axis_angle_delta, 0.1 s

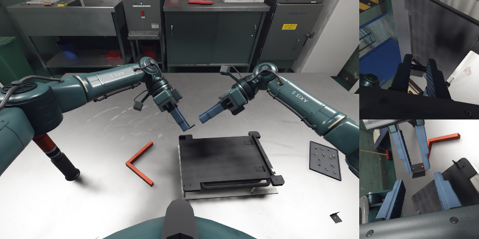R 495 -73 965, -26 81 -52, 80 -12 -58, 46. L 484 -16 940, -53 -57 -63, 81 -11 -58, 23. Base. Head 0 44. Camera 111 0 1327, 72 0 -69, 0 -100 0

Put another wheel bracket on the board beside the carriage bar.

right position: -0.1 0.3 -0.1; gripper: 4.3
left gripper: 2.0
base: 0.0 0.0 0.0
